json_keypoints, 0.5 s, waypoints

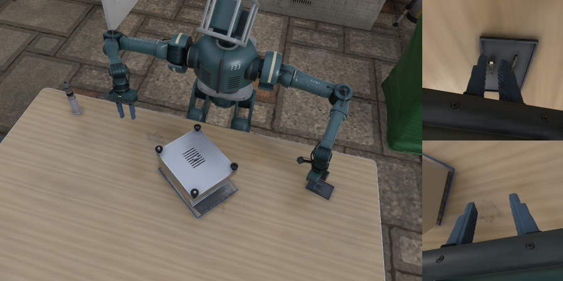R 376 -358 206, 33 18 -93, -5 -98 -21, 46. L 398 524 35, 8 15 -98, -88 47 0, 17. Base. Camera 1210 154 1332, -58 -9 -81, -23 97 6
{"right": {"points": [337.4, -380.0, 317.0, 377.9, -326.0, 212.5, 374.9, -390.2, 198.9]}, "left": {"points": [387.9, 505.0, 152.7, 381.6, 532.2, 34.5, 414.2, 514.8, 34.6]}, "base": [0.0, 0.0, 0.000]}

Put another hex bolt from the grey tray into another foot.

{"right": {"points": [337.5, -379.9, 317.0, 378.0, -326.0, 212.5, 375.0, -390.2, 198.9]}, "left": {"points": [383.7, 505.9, 142.3, 377.2, 533.1, 24.2, 409.9, 515.7, 24.2]}}
